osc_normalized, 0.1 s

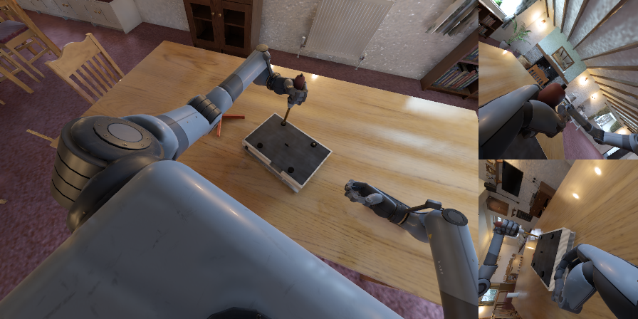R 445 -167 110, -48 88 3, 75 43 -49, 0, tips 18 39 107, 24 50 108, 6 44 72, -13 41 65. L 573 114 254, -77 -64 2, -64 77 -1, 0, tips 38 -57 105, 24 -37 71, 6 -36 70, -12 -32 65. Base. Head 35 62. Camera 103 37 650, 38 27 -88, 57 -82 0

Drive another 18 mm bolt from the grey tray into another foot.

[0.000, 0.000, 0.000, 0.000, 0.000, 0.000, 1.00, 0.000, 0.000, 0.000, 0.000, 0.000, 0.000, 0.000, 0.000, 0.000, 0.000, 0.000, 0.000, -0.005, -0.002, 0.001, 0.000, 0.000, 0.000, 1.00, 0.000, 0.000, 0.000, 0.000, 0.000, 0.000, 0.000, 0.000, 0.000, 0.000, 0.000, 0.000, 0.000, 0.000, 0.000, 0.000, 0.000]
